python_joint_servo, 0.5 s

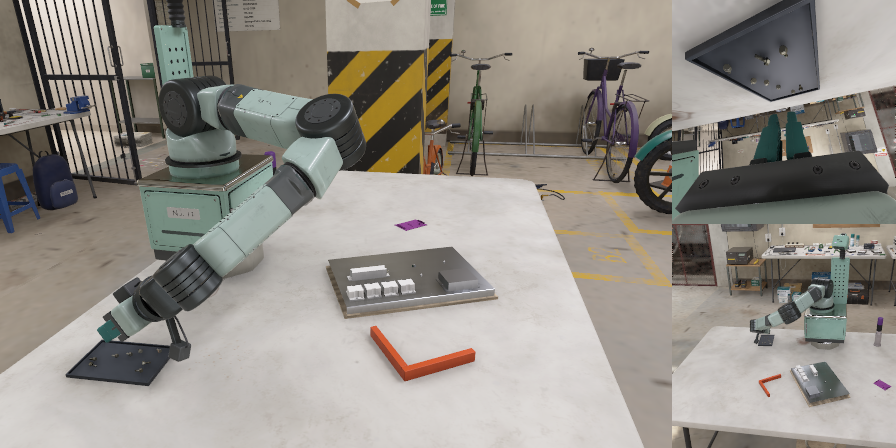R joints 19 90 -59 108 -145 -48 -80, 5 -391 823, -80 10 -59, -13 -99 0, 12. Camera 550 -932 1271, -25 89 -37, 97 26 -2
arm.servo_j([0.328, 1.575, -1.024, 1.893, -2.534, -0.838, -1.404])
arm.gripper.move(0.012)

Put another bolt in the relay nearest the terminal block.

arm.servo_j([0.340, 1.613, -1.009, 1.863, -2.528, -0.828, -1.387])
